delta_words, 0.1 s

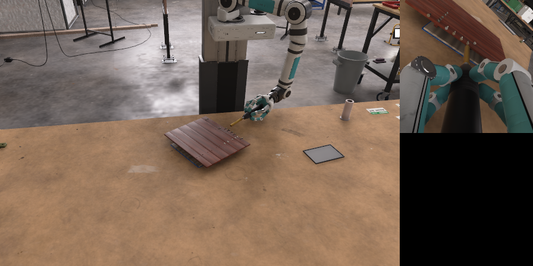R 249 803 1362, -76 19 -62, -55 30 78, 26, tips 0 -22 145, 19 -7 144, 12 16 145, -12 18 145, -22 -7 145. Base. Camera 864, 0 56 83, 100 0 0

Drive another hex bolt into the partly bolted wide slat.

R left 8 down 2 near 6 close 15t498524486i480500489m491487492r509468479l533513473 B500500500
